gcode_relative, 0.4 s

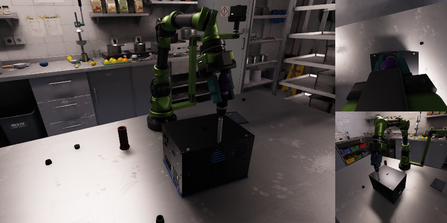R 499 -18 332, 43 1 -90, -1 -100 -1, 34. Camera 886 -369 524, -83 38 -42, 43 90 -3

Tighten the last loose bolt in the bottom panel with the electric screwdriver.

G91 G1 X2.2 Y-0.6 Z0.2 A0.0 B0.0 C0.0 S24.8
